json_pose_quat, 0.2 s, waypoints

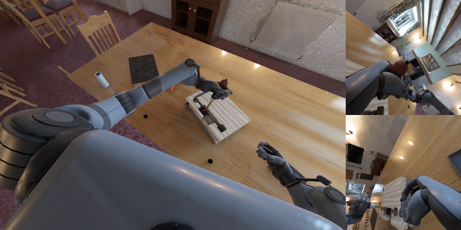R 360 -285 122, 36 93 1, 77 -29 -57, 0, tips 18 39 107, 24 50 109, 6 43 72, -13 41 64. L 486 -93 217, -75 -65 7, -63 75 18, 0, tips 39 -59 104, 24 -36 71, 6 -35 70, -12 -32 65. Base. Head 21 62. Camera 109 23 647, 44 17 -88, 36 -93 0
{"right": {"position": [0.360, -0.285, 0.122], "rotation": [0.558, -0.672, -0.210, -0.440], "gripper": 0.000, "thumb": [0.018, 0.039, 0.107], "index": [0.024, 0.050, 0.109], "middle": [0.006, 0.043, 0.072], "ring": [-0.013, 0.041, 0.064]}, "left": {"position": [0.486, -0.093, 0.217], "rotation": [0.705, 0.294, -0.615, 0.193], "gripper": 0.000, "thumb": [0.039, -0.059, 0.104], "index": [0.024, -0.036, 0.071], "middle": [0.006, -0.035, 0.070], "ring": [-0.012, -0.032, 0.065]}, "base": [0.000, 0.000, 0.000], "head": [0.366, 1.086]}

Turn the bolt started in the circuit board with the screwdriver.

{"right": {"position": [0.361, -0.285, 0.122], "thumb": [0.018, 0.040, 0.107], "index": [0.024, 0.050, 0.108]}, "left": {"position": [0.486, -0.092, 0.216], "rotation": [0.707, 0.297, -0.613, 0.189], "thumb": [0.036, -0.064, 0.102], "index": [0.023, -0.043, 0.056], "middle": [0.008, -0.045, 0.056], "ring": [-0.012, -0.044, 0.053]}}
